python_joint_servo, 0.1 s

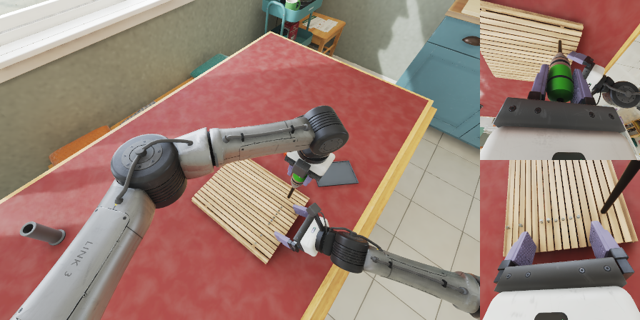R joints 33 60 -74 125 14 -24 -141, 404 -150 48, 54 66 -53, 78 -63 0, 94. L joints 84 -8 -89 71 84 -91 40, 496 -165 192, -1 0 -100, -63 -77 0, 37. Torso joints 384. Base. Head 0 58. Camera 230 0 680, 54 0 -84, 0 -100 0
right.servo_j([0.572, 1.043, -1.297, 2.189, 0.248, -0.427, -2.463])
right.gripper.move(0.094)
left.servo_j([1.472, -0.147, -1.545, 1.236, 1.468, -1.583, 0.695])
left.gripper.move(0.037)
torso.move(0.384)
base.move(0.000, 0.000, 0.000)
head.move(-0.004, 1.006)

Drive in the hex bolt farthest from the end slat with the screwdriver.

right.servo_j([0.571, 1.043, -1.298, 2.190, 0.248, -0.429, -2.463])
left.servo_j([1.468, -0.145, -1.548, 1.241, 1.464, -1.578, 0.698])
left.gripper.move(0.028)
head.move(-0.007, 1.006)
